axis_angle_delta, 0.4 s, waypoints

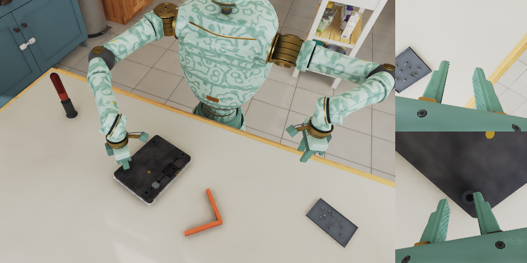R 609 -171 825, 0 0 -100, 71 71 0, 34. L 398 400 942, 0 -1 -100, -95 -32 1, 34. Base. Camera 1014 247 1671, -59 -21 -78, -39 92 4

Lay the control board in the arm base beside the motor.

right position: -6.1 -5.1 2.0; rotation: 0.65 0.70 -0.30 3.2; gripper: 5.4
left position: 0.0 0.0 0.0
